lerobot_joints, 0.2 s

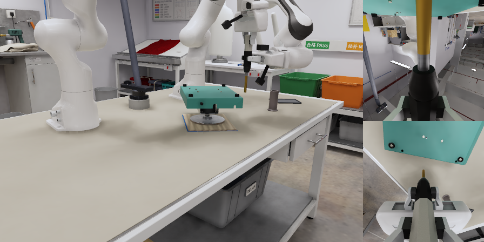R joints -5 28 61 100 -27 63 8, 500 120 325, 5 8 -100, -83 56 0, 28. L joints -14 27 21 117 61 101 -143, 499 119 260, -55 -83 1, 83 -55 0, 28. Camera 1067 -962 345, -61 74 -28, 77 64 2
{"right_j1.pos": -4.8, "right_j2.pos": 27.9, "right_j3.pos": 61.2, "right_j4.pos": 99.5, "right_j5.pos": -26.9, "right_j6.pos": 63.0, "right_j7.pos": 8.3, "right_grip.pos": 35, "left_j1.pos": -14.2, "left_j2.pos": 27.2, "left_j3.pos": 20.7, "left_j4.pos": 116.7, "left_j5.pos": 61.1, "left_j6.pos": 101.0, "left_j7.pos": -142.6, "left_grip.pos": 35}

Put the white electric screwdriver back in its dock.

{"right_j1.pos": -4.4, "right_j2.pos": 27.8, "right_j3.pos": 61.0, "right_j4.pos": 99.4, "right_j5.pos": -27.3, "right_j6.pos": 63.2, "right_j7.pos": 8.6, "right_grip.pos": 69, "left_j1.pos": -14.3, "left_j2.pos": 27.2, "left_j3.pos": 20.7, "left_j4.pos": 116.8, "left_j5.pos": 61.1, "left_j6.pos": 101.0, "left_j7.pos": -142.5, "left_grip.pos": 1}
